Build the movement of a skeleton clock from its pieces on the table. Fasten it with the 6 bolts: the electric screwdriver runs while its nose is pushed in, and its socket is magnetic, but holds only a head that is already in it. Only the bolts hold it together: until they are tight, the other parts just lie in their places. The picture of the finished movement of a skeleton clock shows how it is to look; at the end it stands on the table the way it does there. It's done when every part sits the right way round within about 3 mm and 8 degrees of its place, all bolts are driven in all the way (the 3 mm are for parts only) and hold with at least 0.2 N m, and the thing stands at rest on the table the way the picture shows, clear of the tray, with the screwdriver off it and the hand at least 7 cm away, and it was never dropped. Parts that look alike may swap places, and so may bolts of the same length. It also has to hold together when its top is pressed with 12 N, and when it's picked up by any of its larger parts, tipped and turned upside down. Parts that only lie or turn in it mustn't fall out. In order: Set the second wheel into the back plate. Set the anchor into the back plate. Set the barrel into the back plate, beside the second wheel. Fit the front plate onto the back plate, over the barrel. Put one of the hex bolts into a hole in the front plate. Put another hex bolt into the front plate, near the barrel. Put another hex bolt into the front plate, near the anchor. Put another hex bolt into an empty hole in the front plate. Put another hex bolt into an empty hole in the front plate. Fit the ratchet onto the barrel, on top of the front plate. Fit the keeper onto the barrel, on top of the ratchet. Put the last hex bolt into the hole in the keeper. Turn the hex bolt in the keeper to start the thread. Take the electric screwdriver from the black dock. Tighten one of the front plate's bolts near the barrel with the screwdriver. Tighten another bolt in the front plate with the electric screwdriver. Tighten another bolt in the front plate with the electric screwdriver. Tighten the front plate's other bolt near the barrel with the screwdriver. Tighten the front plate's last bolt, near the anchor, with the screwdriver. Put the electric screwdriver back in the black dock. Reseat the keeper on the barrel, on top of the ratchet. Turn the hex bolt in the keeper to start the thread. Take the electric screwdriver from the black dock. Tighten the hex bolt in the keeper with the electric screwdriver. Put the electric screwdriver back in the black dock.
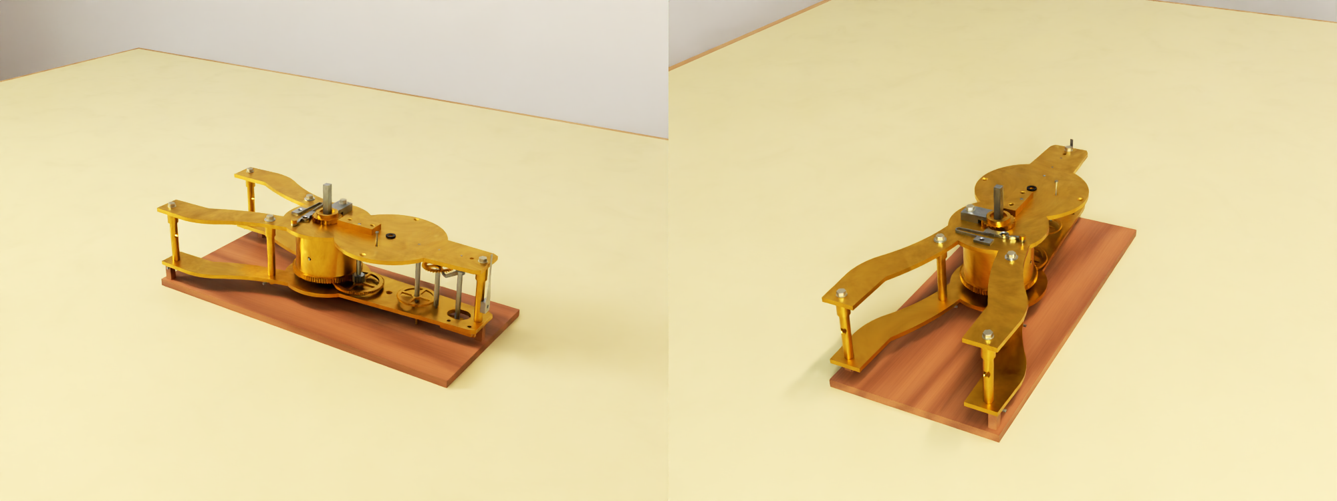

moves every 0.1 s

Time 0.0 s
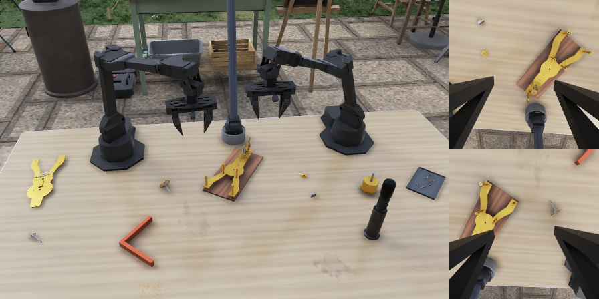C537 R471666491498600501401498490066 L531660504502600501401502490066

R500493500499500498500 L501491501498500502500
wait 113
R500494500
R499502498500498500500
R497512496501496501500
R492525493503493503500
R487536491505490505500
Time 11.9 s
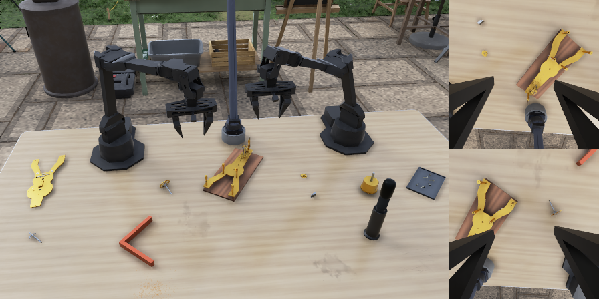C537 R471668490497600502401498487066 L531660504502600501401502490066

R481546491507487506500
R476554492508484507496
R471559495510483507500
R467561497511482506495
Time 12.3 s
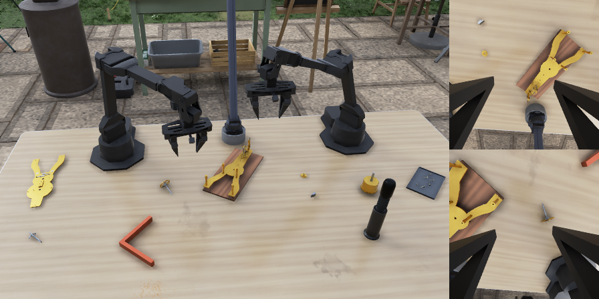C537 R464686488488599510406491468062 L531660504502600501401502490066

R464560501512482505500
R463557504512483505500
R465550507511486504500
R470541508509488503500
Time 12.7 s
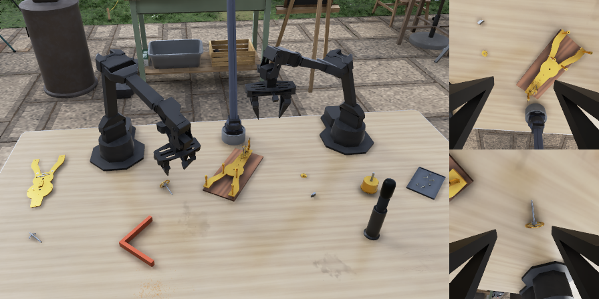C537 R453705489478596520415491449061 L531660504502600501401502490066

R476529507507491501500
R483519505505494500500
R490510502503497500500
hold
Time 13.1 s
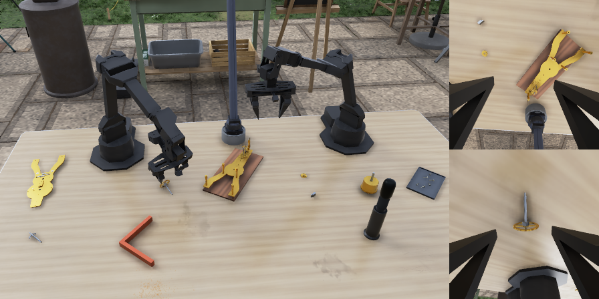C537 R447713491475594524419494441061 L531660504502600501401502490066

hold
hold
hold
hold
R499498499
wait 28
R500498499500500499492
R500503498500501499500
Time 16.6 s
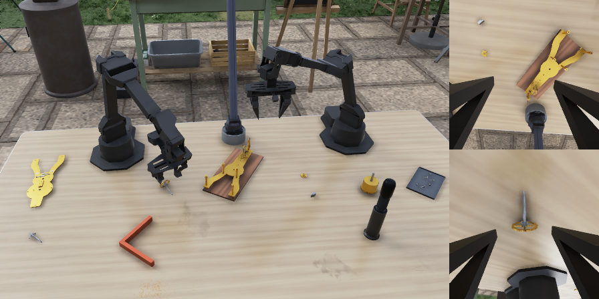C537 R446714491474593525420494441061 L531660504502600501401502490066

R500508497499503499462
R500517497
R500522497499503499460
R500522498500502499500
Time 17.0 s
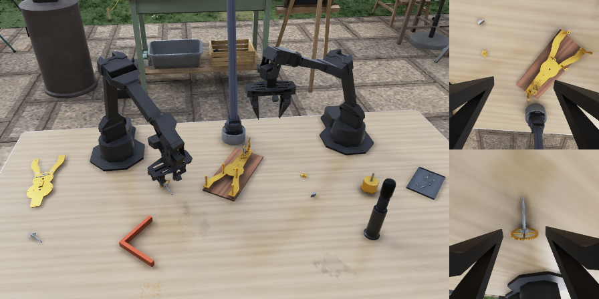C537 R446718491475594525419494442047 L531660504502600501401502490066

R500518498
R500511499
hold
hold
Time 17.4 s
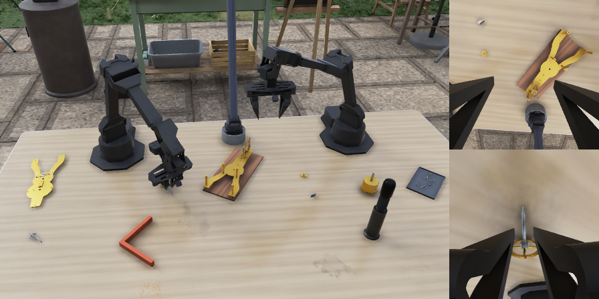C537 R446724491476594525418494443021 L531660504502600501401502490066

hold
hold
hold
hold
hold
hold
hold
hold
hold
hold
hold
hold
hold
hold
hold
hold
R500498499
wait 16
R500500499
R500504499
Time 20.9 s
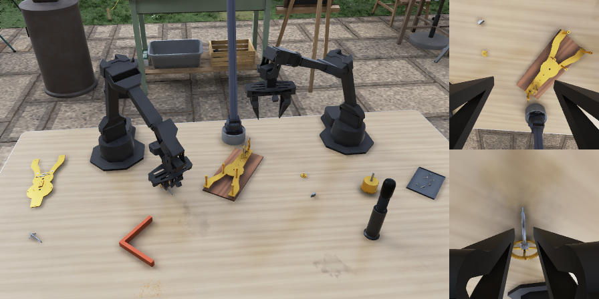C537 R446724491476594525418494443021 L531660504502600501401502490066

R499507499
R500508499
R500506498
R500504498
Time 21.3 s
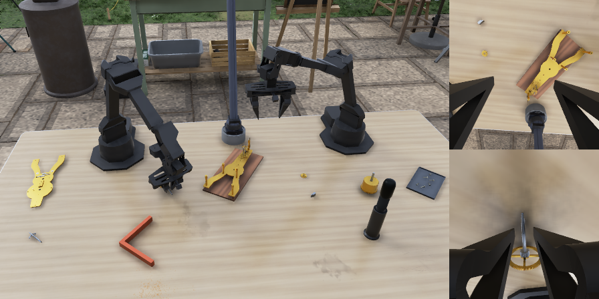C537 R446727491476594525418494443021 L531660504502600501401502490066

R500503499
hold
R500501499
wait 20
R500500499
R501497498
R502494497
hold
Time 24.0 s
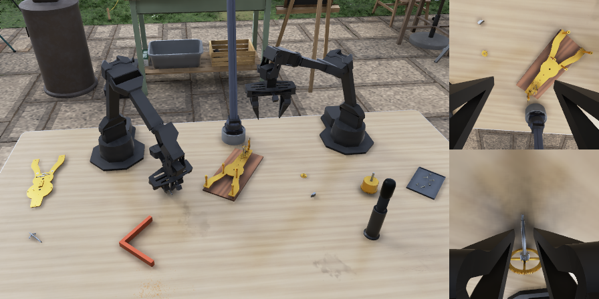C537 R446727491476594525418494443021 L531660504502600501401502490066

R503494496
hold
hold
hold
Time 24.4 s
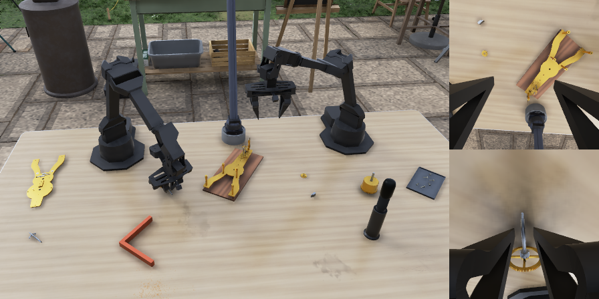C537 R446727491475593526418494443021 L531660504502600501401502490066

R504495495499501499480
hold
hold
R503496496
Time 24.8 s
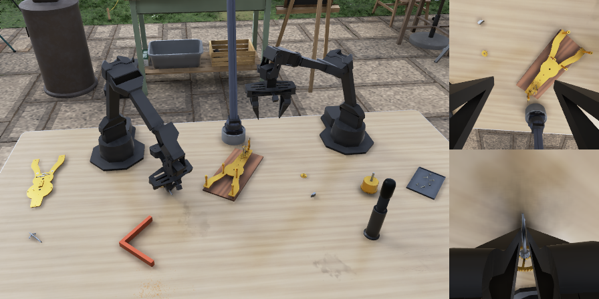C537 R446727491475593526418494443006 L531660504502600501401502490066

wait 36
R503492496498500498500 L502489501499500503500
R504485495497500497500 L502488502499500505500
R504477495 L502487501500501507500
R505469495 L502487500500501508500
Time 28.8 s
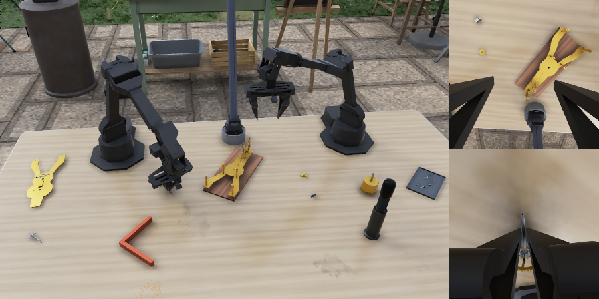C537 R446725491475593526418494443006 L530661504500600502400500491066

R508462496498500495500 L503486499501500510500
R513455499501498493500 L502486499501500512500
R524452503505495489500 L500487500502500514500
R537453507511491484500 L499487500503500516500
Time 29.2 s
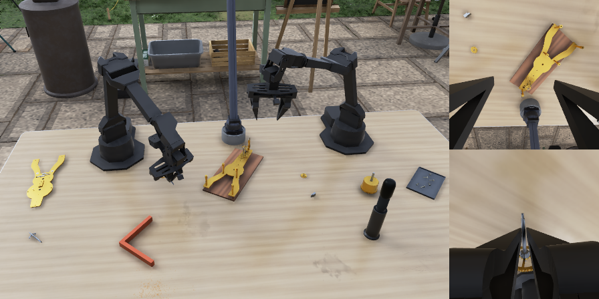C537 R449715492479593530420501440006 L529661504491599506401491491066

R549455510514488478500 L498487500503499517491
R557457513516485474500 L498486499504498519500
R561461514517484471500 L497485499504497520488
R562464514517483469500 L497484499504496521500
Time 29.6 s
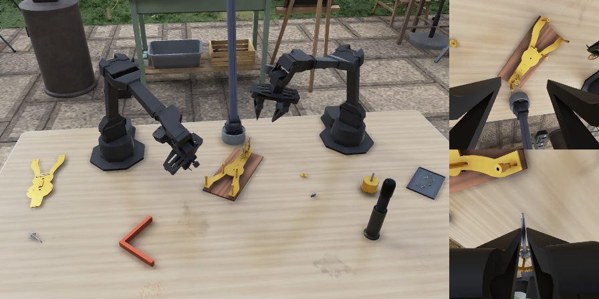C537 R465703496497589545435533432006 L527662503474596512404475487051

R561466513516484468500 L497483499504495521493
R558466512514484467500 L497482499503494521500
R556466512513484466500 L497481499503494521493
R554465511512484466500 L497481498503493520500
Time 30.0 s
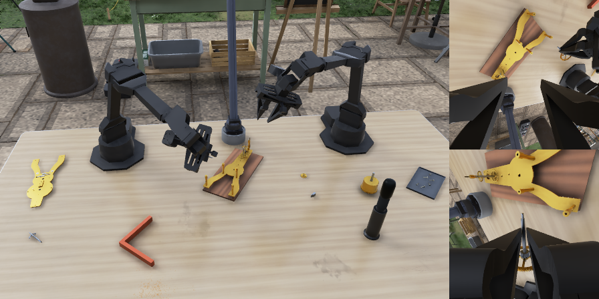C537 R482695500516578561464562430006 L526661502455588516411459479037

R552464510511485465500 L498481498502492519494
R550463509510485464500 L499482497502492517500
R548462508509486463500 L499482497501493516493
R545461507508487463500 L499483497501493514500
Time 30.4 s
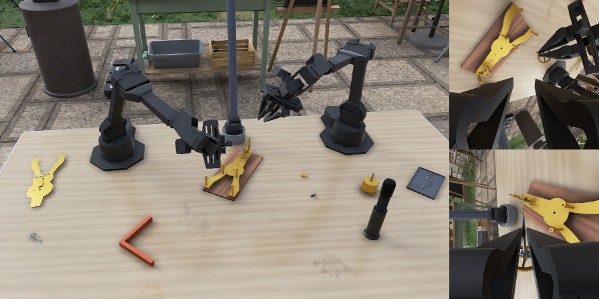C537 R497686502531561573501577436006 L524660501441579516421447470024

R542461507507488463500 L499484497500494512496
R539461506507489464500 L499485498499495510500
R535463505506491466500 L497491500499496508500
R529467504505492470500 L493499501500498505500
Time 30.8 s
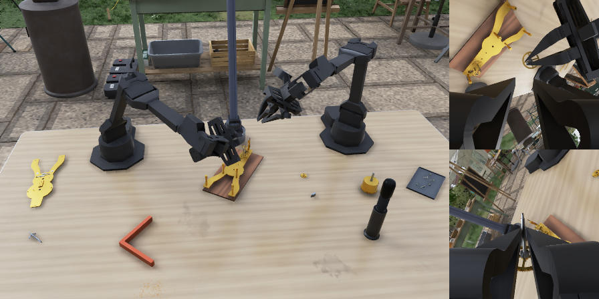C537 R508678503541541581536575444006 L523661500435574514427442465019

R522471503503494475500 L490504502500499503500
R516476503502496481500 L488505503
R511481503501498486500 L486508504
L486506505
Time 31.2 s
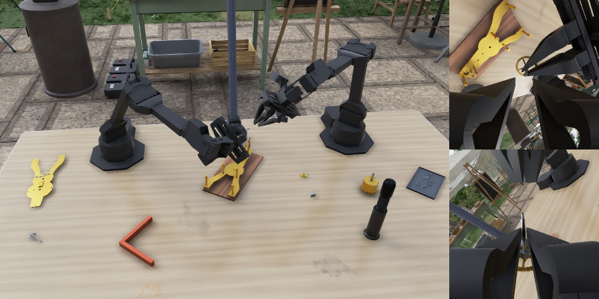C537 R512674503545531584550569448006 L520664500434574514427442464019

R504487502 L488504505
L491501504
R502489502499499496500 L493499504
R502489502
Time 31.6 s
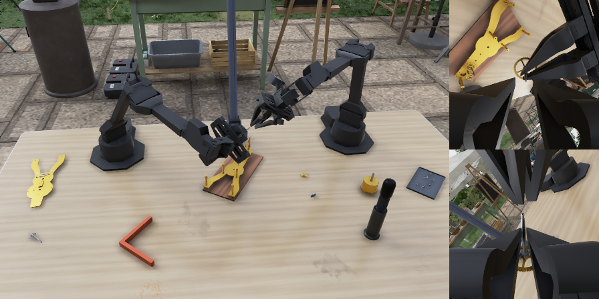C537 R513673503545530584551568448006 L518666501434574514427442464019

hold
hold
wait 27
L495497503
L491500503
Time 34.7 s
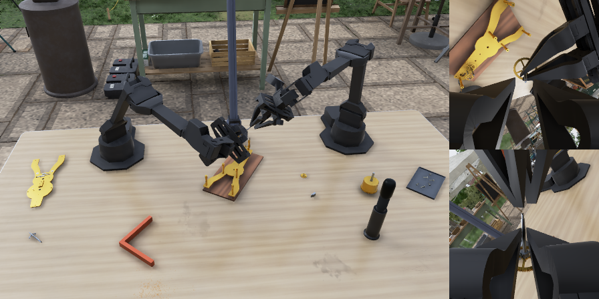C537 R513674503545530584551568448006 L518666500434574513427442464019

L488503504
L488503504
L489501504
L491499504
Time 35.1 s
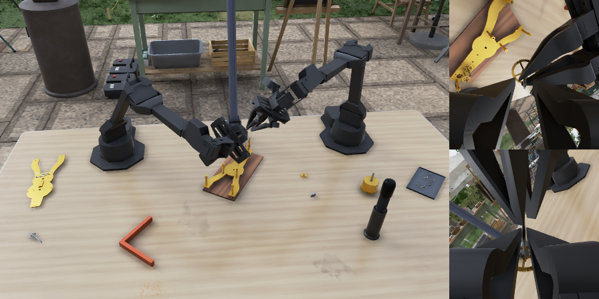C537 R513674503545530584551568448006 L515669501434574514427442464019

L493498503
L494496503
hold
hold
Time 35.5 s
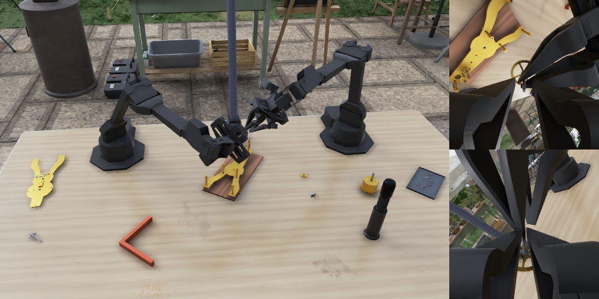C537 R513674503545530584551568448006 L514670501434574514427442464019

hold
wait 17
L497493503499501502481
hold
hold
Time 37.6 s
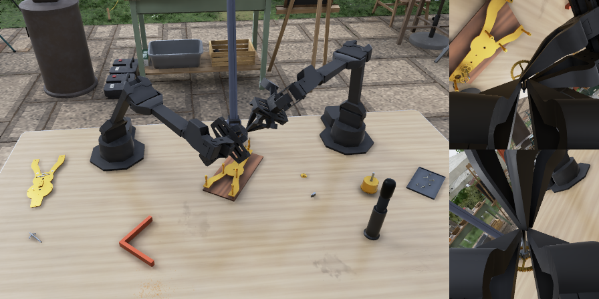C537 R513673503545530584552568448006 L514670501434574514427442464004

hold
hold
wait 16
R502489502499500497515
R502489502499500497510
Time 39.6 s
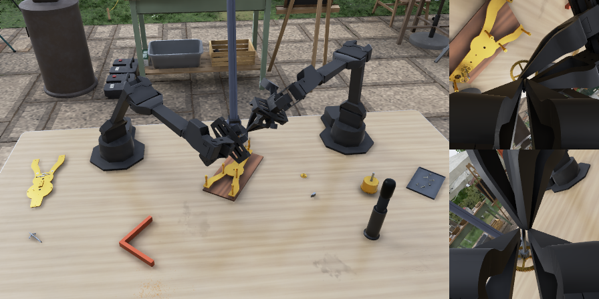C537 R513674503545530584552568448013 L514670501434574514427442464003

hold
hold
hold
hold
hold
hold
hold
hold
hold
hold
hold
hold
hold
hold
hold
L497493502
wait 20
R501489501
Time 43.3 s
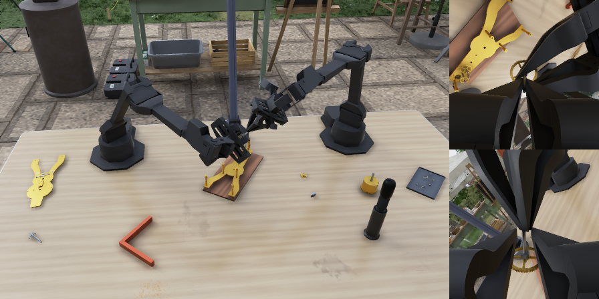C537 R513674503545530584552568448016 L514670501434574514427442464003

R499488498
R497487493
R493485486
R490484478499501498500
R485482470 L496494505500501500500
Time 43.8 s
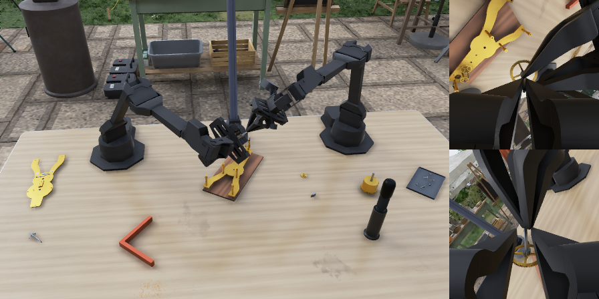C537 R512672501544530585552568449016 L514670501434574514427442464003

R481480464 L495497508500500497500
R479480462 L492503515502500491500
R479481462498500497505 L490509521503500485500
R481488467496499494500 L488517528503499479500
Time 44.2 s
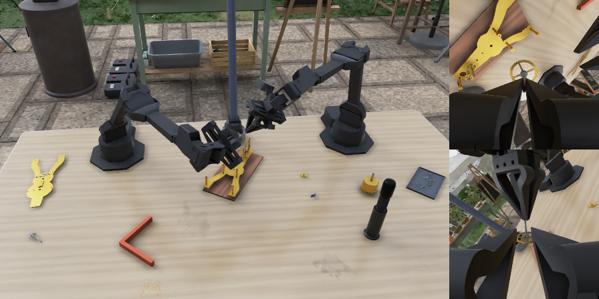C537 R507670492545530584551568448016 L513673503439578516424448461003

R485497474493497491514 L488523532502497473500
R490512484490494486500 L489526533498493470500
R494526493487491483509 L491528531495491469500
R497539503484488480500 L493527526492489471500
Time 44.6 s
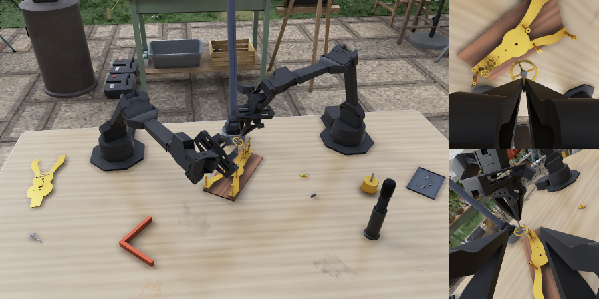C537 R502673484544532584562557446038 L510685514470594515414480453003

R497549511482486478510 L494527521490488475500
R497555518482483477500 L495531515489489480500
R497556525482482477510 L496536510490492485500
R496551526485482479500 L497538506493495491500
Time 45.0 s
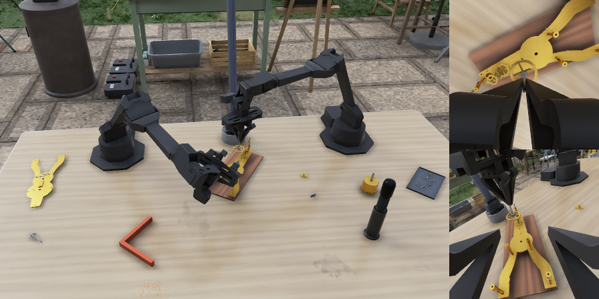C537 R500691487539538584582527450057 L509697521495600504417498444003

R494544525487484483509 L498537503
R494532520491487487500 L499531501
R495521515494491491500 L498522500498500501500
R497510509496494494500 L498512501
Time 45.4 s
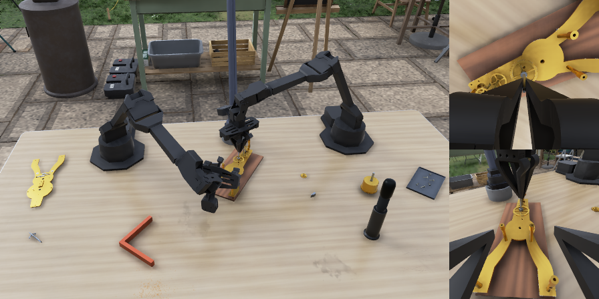C537 R499703493532542585591509461066 L509708521499600501418500442003

R499503505
hold
hold
hold
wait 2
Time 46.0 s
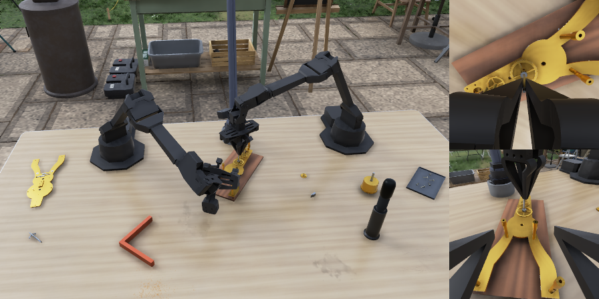C537 R498706494531543585593506463066 L509711521499600501418500442003

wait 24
L497497501
L498500502
L498502502
L499502501
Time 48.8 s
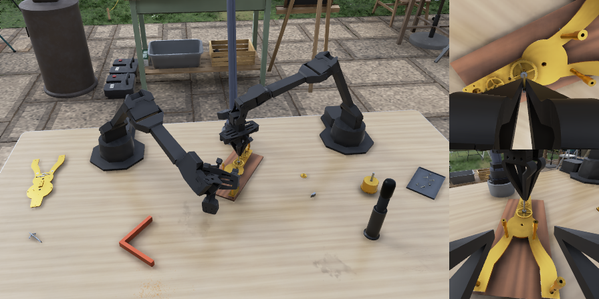C537 R498706494531543585593506463066 L510712521499600501418500442003

L499501500
L499499500
L499499500
hold
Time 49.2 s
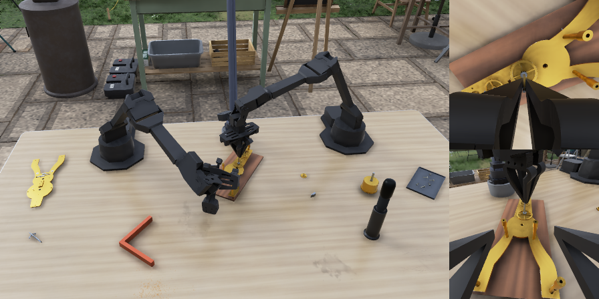C537 R498706494531543585593506463066 L510714521499600500418499442003

hold
L499497500
hold
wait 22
L499497500500500501515
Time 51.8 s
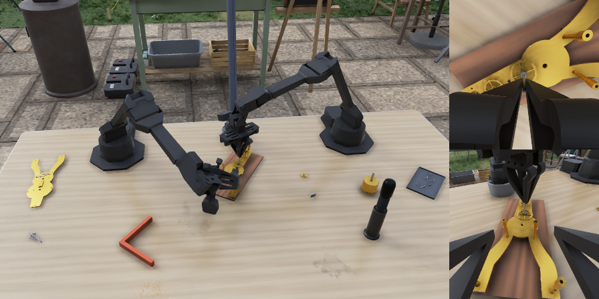C537 R498706495531543585593506464066 L510714521499600500418499442003

L499497500500500501509
hold
hold
hold
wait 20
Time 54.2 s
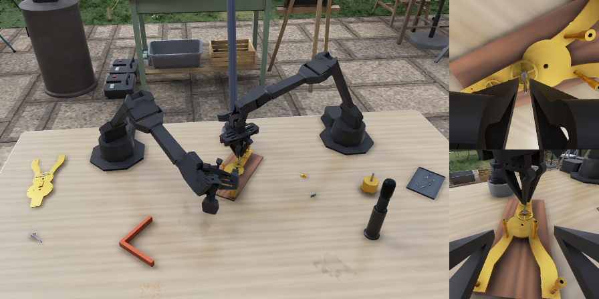C537 R498707495531543585593506464066 L510714521499600501418500442012

hold
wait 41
R500490497498501499500 L497488499499500502500
R496484491496503499500 L495476498498500504500
R490481482494506501500 L494466498498500505500
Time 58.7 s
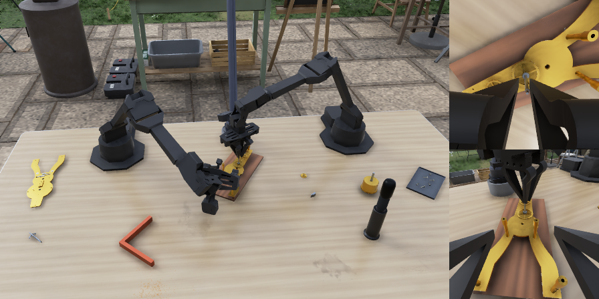C537 R497707494531544585593507463066 L510714521500600501418501442012

R483479471493509504500 L493458498497500506500
R475479459491513507500 L495449497497502507500
R467483451490516510500 L498442496498505507500
R460485446489519512500 L506437495498511506500
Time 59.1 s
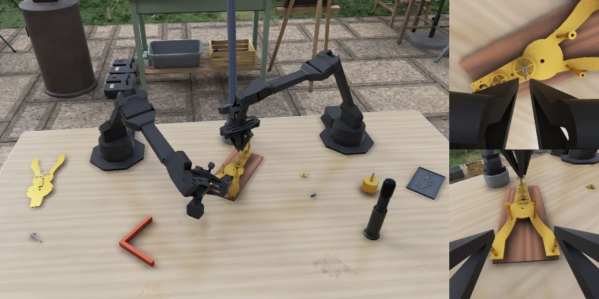C537 R490706483536553577586514451066 L510705521499600501416499445012

R455485444489520513500 L515436492499518506500
R452485445489521514500 L524438489498524506500
R449486447489521514500 L529441486498529507500
R447486450489521514500 L532447487497532508500
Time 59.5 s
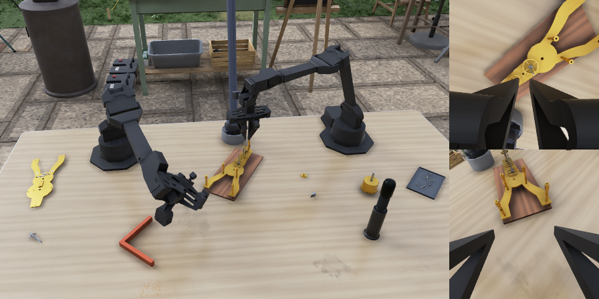C537 R474706466541566563569523431066 L517691519496600502404497472012

R444487453490522514500 L533454489497534508500
R441488455490522514500 L534460491497534508505
R439489457490522514500 L533464492496534507500
R437489459490522514500 L534468493495534507504
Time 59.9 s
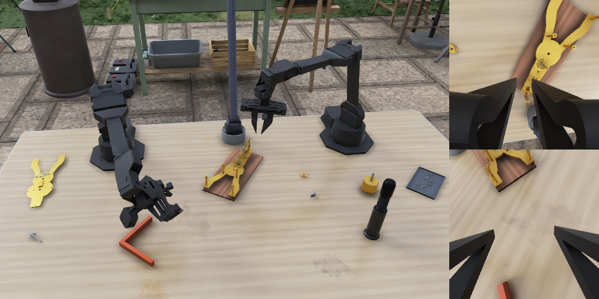C537 R456707452542577548547527416066 L527682516491600502401491511018

R436489463491522513500 L533471494495534508500
R435489466491522513497 L533474495494534508505
R434489468491522513500 L533477496494534508500
R433490471491521514500 L533479497493534508505
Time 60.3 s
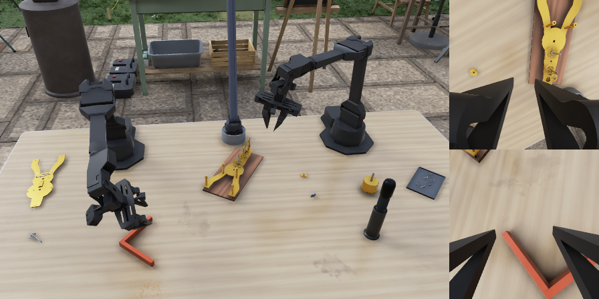C537 R438708443539585536524528407063 L536678515487599503412488546023

R431490474491521514500 L532481498492534507500
R429491477492521514500 L531482499492533507505
R428491480492522514500 L531484500491533507500
R427491484492522514497 L532486502491533507505
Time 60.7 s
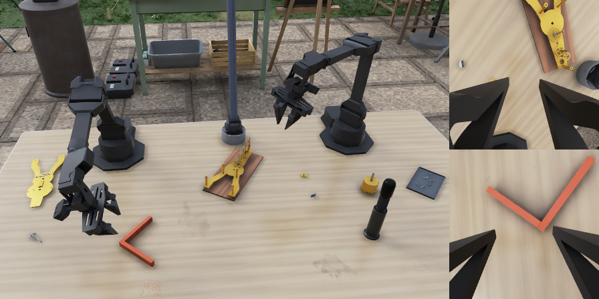C537 R414710436530593522494524403063 L546675514483598502441488580037

R426490487491521514507 L532488502490533507500
R426490490491520513500 L530490503490533507506
R426491493492520513500 L528492503490532507500
R426492497492520514500 L526494504490529506505
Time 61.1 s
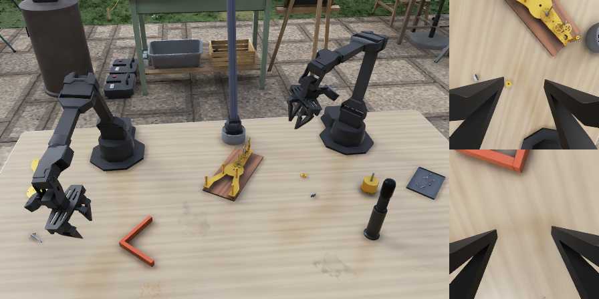C537 R391712433520597511470517406060 L556674515478597501477494597048

R426491500493520514500 L522494504491524505500
R427491503493519514500 L518495503492519504505
R428490506493519513500 L513494502494514504500
R434490508493517512500 L508494501495508503500
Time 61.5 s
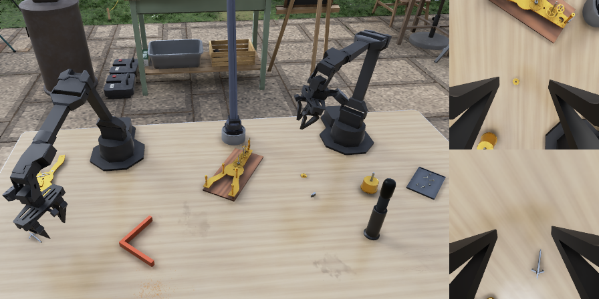C537 R371713434509599505452509413060 L561675516475597499497500600054

R442489508493514511500 L505494500497504503500
R454489506494511509500
R467488504495508507500
R479487502495505505500
